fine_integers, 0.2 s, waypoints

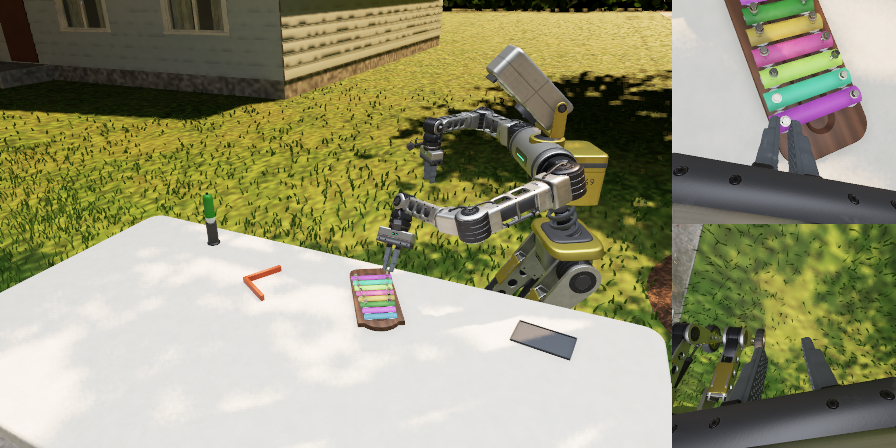R 348 -330 153, 1 0 -100, 31 -95 0, 40. L 528 186 45, 24 45 -86, 90 -43 3, 11. Base. Camera 605 1526 835, 6 -90 -43, -100 -6 -2
34843,-32991,15327,-31037,-4856,-81,4000,52827,18609,4512,-23626,-15060,-6760,1094,0,0,0

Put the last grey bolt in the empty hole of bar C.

34843,-32993,15327,-31038,-4857,-81,4000,52818,18709,4509,-23627,-15096,-6871,869,0,-9,0
